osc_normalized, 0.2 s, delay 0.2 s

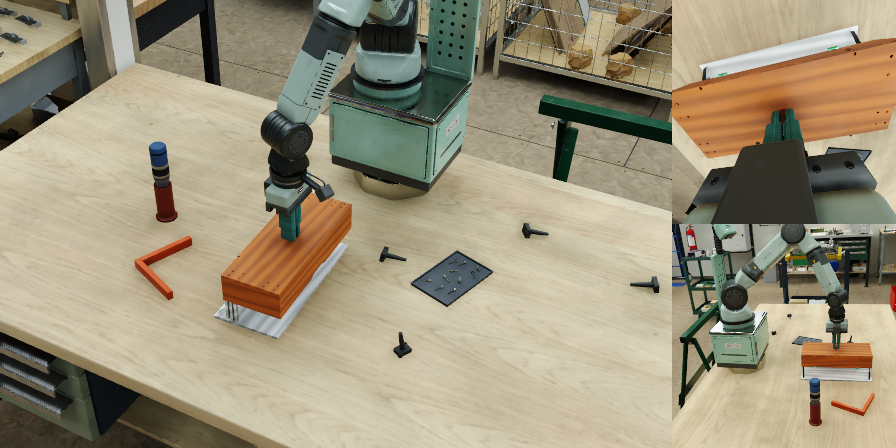R 447 -19 133, -1 0 -100, -100 -1 1, 7. Camera 1664 733 1239, -70 -38 -61, -47 88 0

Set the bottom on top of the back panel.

[0.043, 0.035, 0.000, 0.007, 0.006, -0.116, 1.00]
